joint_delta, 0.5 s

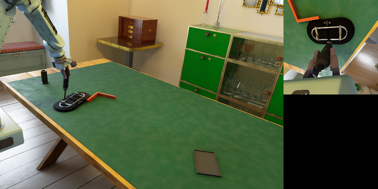R joints 3 22 19 123 -38 31 -86, 499 83 182, 23 -5 -97, -86 -48 -18, 28. Torso joints 492. Base. Camera -91 -993 640, 69 59 -42, 68 -73 8

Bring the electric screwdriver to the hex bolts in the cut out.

R587502547528565426453472 B500500500
